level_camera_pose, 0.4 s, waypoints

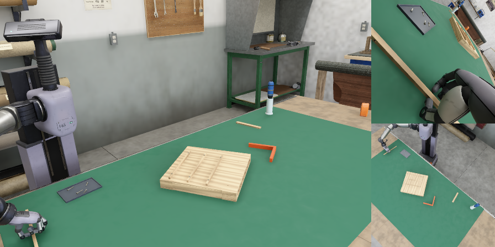R -518 657 740, 1 100 0, 84 -1 54, 7, tips 14 26 90, 15 54 91, 5 37 62, -9 34 55. Base. Camera 654, -2 37 93, 100 4 0
R370664435501600500584499554007t500500500i500500500m500500500r500500500 B500500500

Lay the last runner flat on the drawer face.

R370665435500600500584500553000t500505498i501494499m500500495r500500496
